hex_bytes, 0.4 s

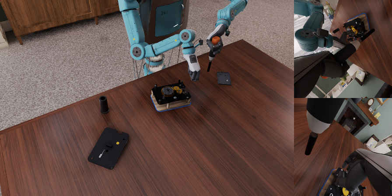R 243 805 930, -1 100 4, 25 4 -97, 5, tips 17 33 107, 18 61 108, 6 44 74. L 352 636 927, 23 27 -94, 96 -23 17, 0, tips 36 -65 102, 19 -34 74, 5 -34 72. Base. Camera 1698, 0 72 70, 100 0 0

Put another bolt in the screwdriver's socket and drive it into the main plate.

800800800800800800F38800800800800800800800800800800800800800800800FFF8008008008008008008008008007F3D1F804
